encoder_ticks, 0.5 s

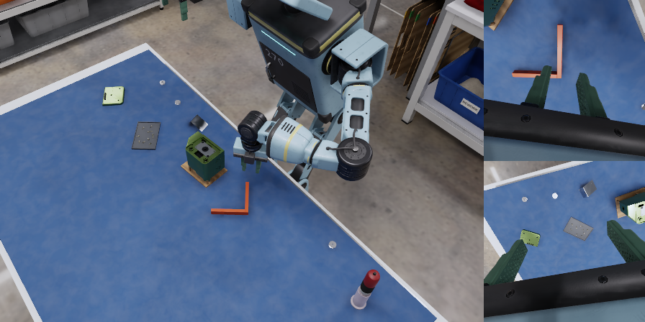R joints 11 125 39 115 -47 97 -137, 341 -326 479, 0 0 -100, 0 100 0, 110. L joints 99 47 -87 118 -99 89 -71, 420 195 168, 0 0 -100, -62 78 0, 35. Torso joints 455. Base. Camera 1017 871 1329, -40 -48 -78, -78 63 1
2175,3467,2495,3353,1510,3149,484,110,3178,2586,1061,3390,924,3060,1241,35,455,0,0,2048

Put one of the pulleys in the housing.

2178,3467,2497,3352,1511,3151,484,110,3177,2814,1056,3461,937,3030,1169,39,454,0,0,2048
